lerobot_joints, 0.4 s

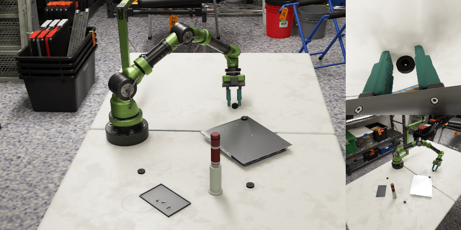R joints -37 56 8 69 -55 88 112, 418 261 17, 6 -44 -90, 99 12 0, 34. Camera 422 -1718 1019, -12 87 -47, 99 11 -4
{"j1.pos": -36.8, "j2.pos": 56.0, "j3.pos": 7.9, "j4.pos": 69.2, "j5.pos": -55.3, "j6.pos": 87.8, "j7.pos": 112.4, "grip.pos": 36}

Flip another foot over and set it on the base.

{"j1.pos": -36.8, "j2.pos": 56.0, "j3.pos": 7.9, "j4.pos": 69.2, "j5.pos": -55.3, "j6.pos": 87.8, "j7.pos": 112.4, "grip.pos": 27}
